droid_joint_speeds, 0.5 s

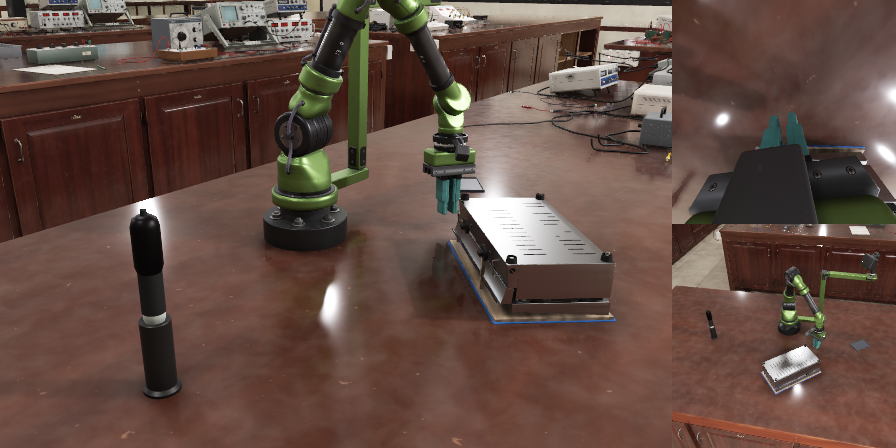R joints -7 20 46 133 -41 43 -80, 203 218 46, 4 -3 -100, 58 82 0, 12. Camera 789 -906 479, -58 74 -35, 79 62 0

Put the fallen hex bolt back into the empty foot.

[0.13, 0.05, -0.07, -0.02, -0.04, -0.03, -0.14, 0.87]
